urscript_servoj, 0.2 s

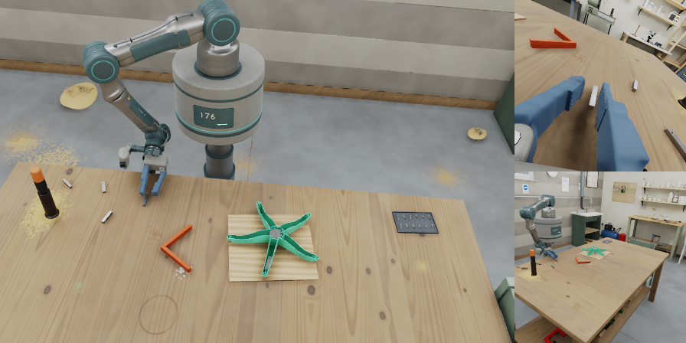R joints 64 96 114 121 88 -31, 376 -225 33, 96 -1 -29, 1 -100 7, 26. Torso joints 368. Base. Camera 1497 188 1283, -71 -1 -70, -7 100 6
servoj([1.1200, 1.6820, 1.9825, 2.1159, 1.5349, -0.5404])
rq_move(180)
set_torso([0.368])
set_base([0.000, 0.000, 0.0000])

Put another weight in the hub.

servoj([1.1190, 1.6959, 1.9650, 2.1174, 1.5328, -0.5365])
